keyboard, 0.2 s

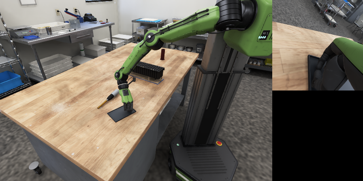R -43 607 719, 3 99 -10, 28 -11 -95, 0, tips 18 37 106, 19 54 108, 7 44 74, -10 40 66. Base. Camera 606, 0 54 84, 100 0 0

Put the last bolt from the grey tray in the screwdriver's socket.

> thumb 0 3 -1 index 0 -2 -1 middle 0 0 -3 ring 0 0 -3
